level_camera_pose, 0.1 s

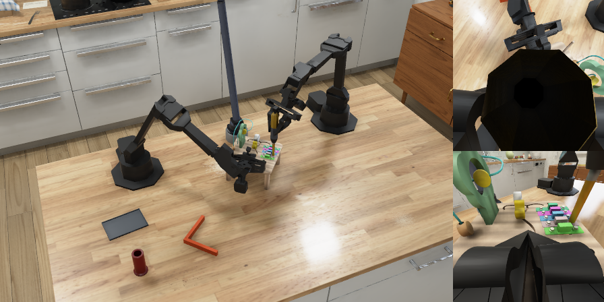R 87 1202 1461, 33 39 86, 93 -2 -35, 0. L 164 1084 1468, -37 87 -33, -67 0 74, 28. Camera 1310, -1 63 78, 100 1 0
R522800615533539586593498465000 L541771617463587467433500574028

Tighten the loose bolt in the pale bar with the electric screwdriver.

R522800615533539586594498465000 L541771617463587467433500574023
